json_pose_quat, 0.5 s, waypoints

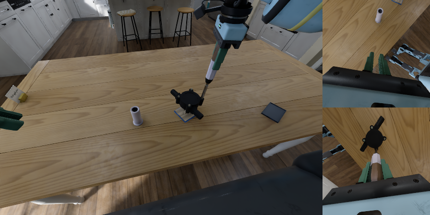R 535 -270 1041, 1 0 -100, 96 -29 0, 28. L 404 253 1050, 21 -37 -91, -87 -50 0, 15. Base. Head -12 50. Camera 205 -16 1258, 63 -13 -77, -21 -98 0
{"right": {"position": [0.535, -0.270, 1.041], "rotation": [0.000, 0.804, 0.594, 0.004], "gripper": 0.028}, "left": {"position": [0.404, 0.253, 1.050], "rotation": [0.110, 0.846, -0.487, 0.187], "gripper": 0.015}, "base": [0.000, 0.000, 0.000], "head": [-0.207, 0.875]}

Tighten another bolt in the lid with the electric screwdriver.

{"right": {"position": [0.535, -0.269, 1.030], "rotation": [0.001, 0.804, 0.594, 0.004], "gripper": 0.000}, "left": {"position": [0.403, 0.254, 1.050]}}
